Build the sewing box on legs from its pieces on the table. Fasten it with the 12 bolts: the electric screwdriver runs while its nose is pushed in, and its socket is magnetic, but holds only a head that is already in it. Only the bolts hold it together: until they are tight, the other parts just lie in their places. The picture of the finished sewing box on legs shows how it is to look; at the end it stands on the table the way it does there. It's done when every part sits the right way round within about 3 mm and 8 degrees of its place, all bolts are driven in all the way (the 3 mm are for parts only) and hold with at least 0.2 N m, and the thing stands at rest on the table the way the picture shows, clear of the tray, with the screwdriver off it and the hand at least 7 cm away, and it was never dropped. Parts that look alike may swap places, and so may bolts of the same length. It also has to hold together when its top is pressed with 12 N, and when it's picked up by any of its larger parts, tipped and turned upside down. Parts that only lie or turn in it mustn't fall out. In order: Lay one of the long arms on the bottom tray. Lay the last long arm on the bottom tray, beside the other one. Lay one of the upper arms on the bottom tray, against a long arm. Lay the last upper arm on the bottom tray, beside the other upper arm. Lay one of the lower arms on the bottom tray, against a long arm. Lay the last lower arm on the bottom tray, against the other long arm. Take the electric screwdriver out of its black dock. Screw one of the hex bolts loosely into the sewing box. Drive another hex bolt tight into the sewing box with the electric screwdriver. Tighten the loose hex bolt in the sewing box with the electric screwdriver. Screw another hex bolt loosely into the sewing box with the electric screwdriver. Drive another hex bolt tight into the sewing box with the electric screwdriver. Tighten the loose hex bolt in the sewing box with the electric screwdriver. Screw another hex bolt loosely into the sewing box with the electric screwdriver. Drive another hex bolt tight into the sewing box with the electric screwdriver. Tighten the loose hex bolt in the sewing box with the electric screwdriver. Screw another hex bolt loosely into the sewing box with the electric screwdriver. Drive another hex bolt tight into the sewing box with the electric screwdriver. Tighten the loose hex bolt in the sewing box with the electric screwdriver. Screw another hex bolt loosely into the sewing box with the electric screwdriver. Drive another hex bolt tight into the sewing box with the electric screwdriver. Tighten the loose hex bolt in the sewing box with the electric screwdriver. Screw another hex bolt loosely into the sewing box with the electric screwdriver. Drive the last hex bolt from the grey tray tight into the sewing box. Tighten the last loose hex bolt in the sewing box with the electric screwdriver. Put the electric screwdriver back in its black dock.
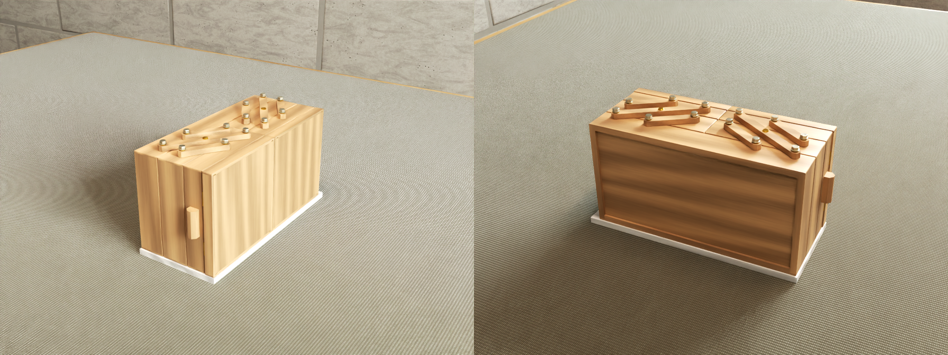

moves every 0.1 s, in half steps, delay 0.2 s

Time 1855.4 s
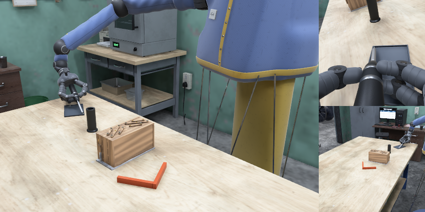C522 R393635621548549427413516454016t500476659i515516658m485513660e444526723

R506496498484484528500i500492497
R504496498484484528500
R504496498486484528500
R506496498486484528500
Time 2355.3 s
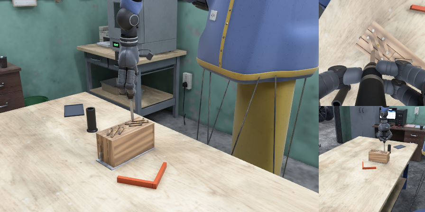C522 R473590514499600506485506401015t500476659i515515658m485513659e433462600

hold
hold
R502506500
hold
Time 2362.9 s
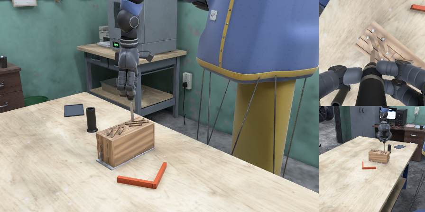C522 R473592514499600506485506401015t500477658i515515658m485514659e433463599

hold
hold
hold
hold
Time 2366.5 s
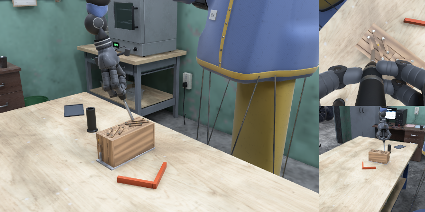C522 R464592517531595497486502401015t500477659i515515658m485514660e423476622

R496468488502502510500
R498470490502500510500
R500482494
hold
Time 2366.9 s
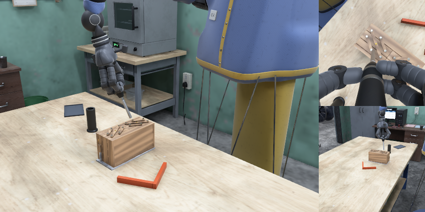C522 R462588515528596497485502401015t500477659i515515658m485514660e425472621

hold
hold
hold
R504496498
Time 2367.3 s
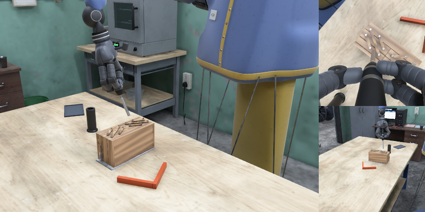C522 R462587515527596497485502401015t500477659i515515658m485514660e425471621

Re502496496
hold
hold
hold
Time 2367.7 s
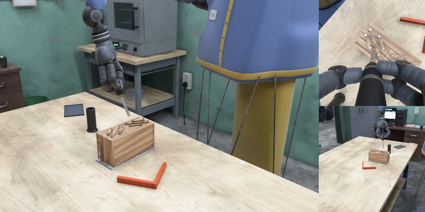C522 R462587515527596498485502401015t500477659i515515658m485514660e425470620

hold
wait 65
R506496500498492504500
R510496500494482506500
R514494500492474506500
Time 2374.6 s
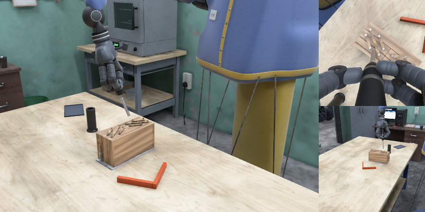C522 R462587515526596498487501401015t500477659i515515658m485514660e425470620

R516494500492470506500
R516496502490466508500
R516496502490466508500e506482498
R516494502490466508500
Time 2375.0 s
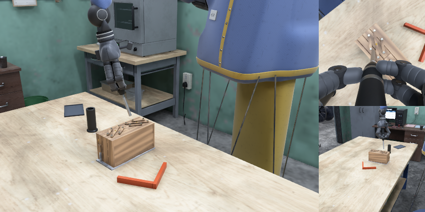C522 R465587515522598496513493401015t500477659i515515658m485514660e426467620

R516494500492466508500
R516496502492466508500
R516496502492466508500
R516494502492466508500e508482496
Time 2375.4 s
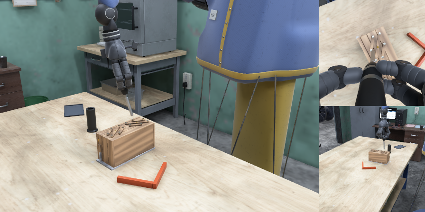C522 R468587516518598495535489407015t500477659i515515658m485514660e427463619

R516494500492464508500
R516494500494464508500
R516496502494466506500
R516496502494466506500e506486496
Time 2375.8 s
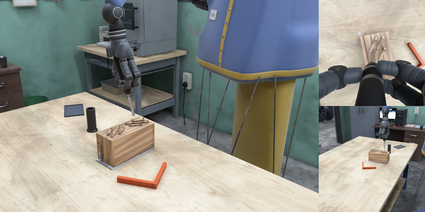C522 R471586516513599493560487421015t500477659i515515658m485514660e429459618

R514496500494464508500
R516494500494464508500
R518496502496464508500
R516496500496464506500
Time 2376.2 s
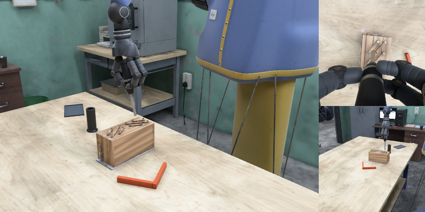C522 R473586516510599492579487440015t500477659i515515658m485514660e431456617

R516494500496466506500m500489494e508486494
R514494502496466506500
R514494502496464508500
R516498500498464508500
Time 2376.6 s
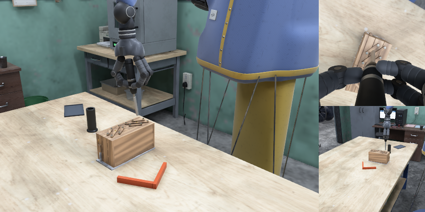C522 R476586517508599491593490464015t500477659i515515658m485514660e432453615

R516498500498464506500e510486488
R516496500498464506500
R516494502498464506500
R516496500498464506500
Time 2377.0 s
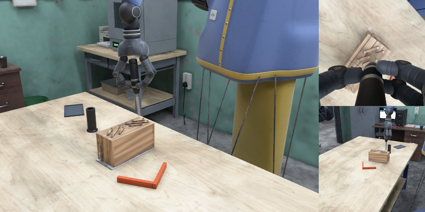C522 R479586517505599491599494491015t500477659i515515658m485514660e435449612

R516496500498464506500
R516496500500464506500
R516496500500466506500e512484484
R514496500500468506500
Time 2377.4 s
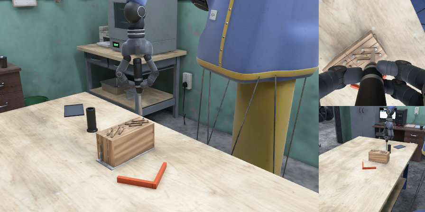C522 R481586518503600491598499519015t500477659i515515658m485514660e436447610

R512496500500472506500
R510502500500480504500
R508508500500488502500
hold
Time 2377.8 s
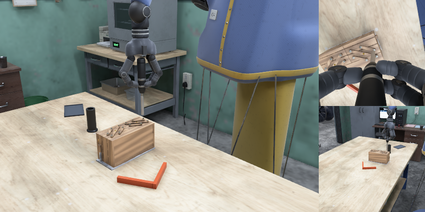C522 R484586518501600491592502539015t500477659i515515658m485514660e439444607

hold
hold
hold
hold
hold
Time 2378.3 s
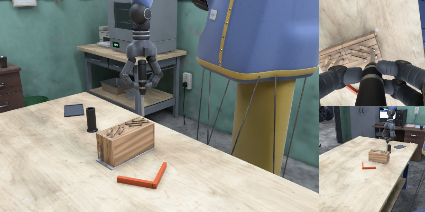C522 R484587518501600491591503540015t500477659i515515658m485514660e438445606

R502498498
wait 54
Ri500491496
hold
R504502500
R504508502
R502508500
